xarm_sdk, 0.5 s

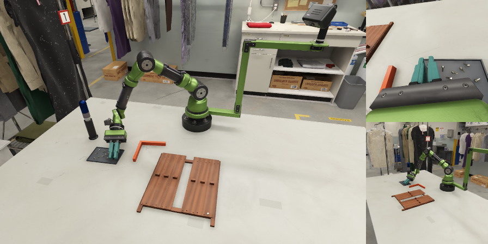R 375 -318 25, 84 22 -50, 26 -97 1, 11. Camera 987 174 691, -80 -21 -56, -24 97 -2
arm.set_servo_cartesian([374.8, -317.9, 25.4, 178.9, -60.1, 16.1])
arm.set_gripper_position(99)

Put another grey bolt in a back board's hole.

arm.set_servo_cartesian([375.8, -317.7, 21.4, 178.9, -60.0, 16.1])
arm.set_gripper_position(0)
